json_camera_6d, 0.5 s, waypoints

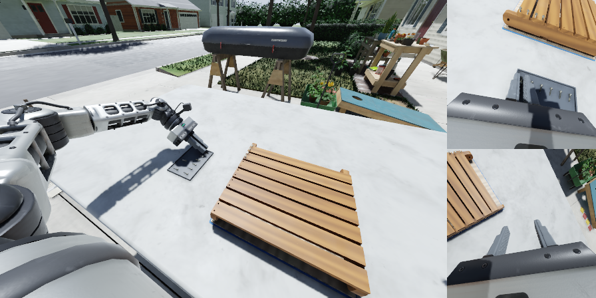R 428 -61 206, 3 21 98, 66 -74 14, 52. L -75 -3 566, 74 65 19, -35 60 -72, 9. Base. Head 28 40. Camera 387, 0 -76 -64
{"right": {"position": [0.428, -0.061, 0.206], "rotation": [-0.754, -0.637, 0.162, 0.657, -0.742, 0.138], "gripper": 0.052}, "left": {"position": [-0.075, -0.003, 0.566], "rotation": [0.578, -0.464, -0.671, -0.350, 0.602, -0.717], "gripper": 0.009}, "base": [0.000, 0.000, 0.000], "head": [0.489, 0.700]}

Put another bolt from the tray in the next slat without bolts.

{"right": {"position": [0.428, -0.061, 0.206], "rotation": [-0.754, -0.637, 0.162, 0.657, -0.742, 0.137], "gripper": 0.052}, "left": {"position": [-0.075, 0.002, 0.564], "rotation": [0.580, -0.467, -0.668, -0.342, 0.604, -0.720], "gripper": 0.009}, "base": [0.000, 0.000, 0.000], "head": [0.487, 0.700]}
